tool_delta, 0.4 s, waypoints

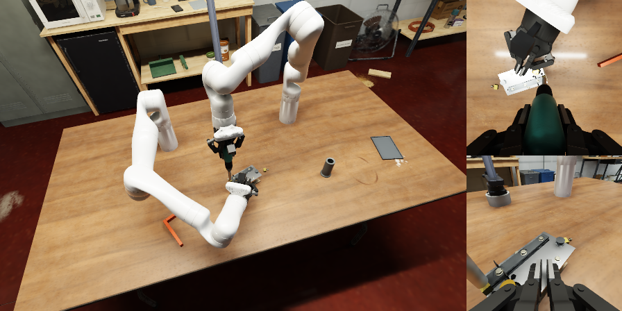R 9 850 580, 26 41 87, 96 0 -28, 6. L -59 682 599, 0 100 -1, -96 0 -26, 35. Camera 923, -4 76 65, 100 5 0

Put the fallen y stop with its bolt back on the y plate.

R496500502500499500502 L500500505500500500490
